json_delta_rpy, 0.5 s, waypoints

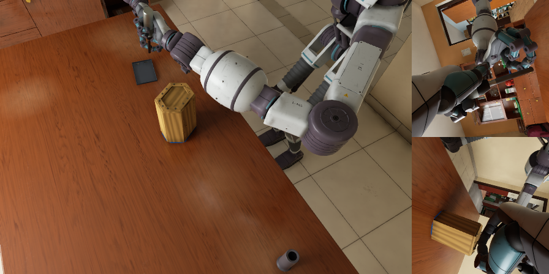R 725 -180 244, 57 71 -40, -80 59 -10, 0, tips 24 50 133, 28 65 135, 8 55 83. L 796 -148 380, 81 -55 -20, 50 83 -25, 0, tips 85 -117 98, 31 -42 85, 7 -41 71. Base. Camera 962 710 1008, -26 -49 -83, -89 46 1

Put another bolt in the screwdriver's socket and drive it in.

{"right": {"position": {"x": 2.2, "y": 2.7, "z": -0.7}, "rotation": {"roll": -0.1, "pitch": -0.1, "yaw": 0.3}, "thumb": {"thumb_x": 0.9, "thumb_y": 3.0, "thumb_z": -1.5}, "index": {"index_x": 0.2, "index_y": -1.7, "index_z": -1.0}, "middle": {"middle_x": 0.0, "middle_y": 0.0, "middle_z": 0.2}}, "left": {"position": {"x": -0.5, "y": 0.0, "z": 0.6}, "rotation": {"roll": 0.2, "pitch": 0.3, "yaw": 0.0}, "thumb": {"thumb_x": -2.3, "thumb_y": -0.9, "thumb_z": 0.7}, "index": {"index_x": 0.7, "index_y": -1.1, "index_z": -5.9}, "middle": {"middle_x": 0.0, "middle_y": -3.8, "middle_z": -1.5}}, "base": {"forward": -0.1, "left": 0.0, "turn_left": 0.0}}
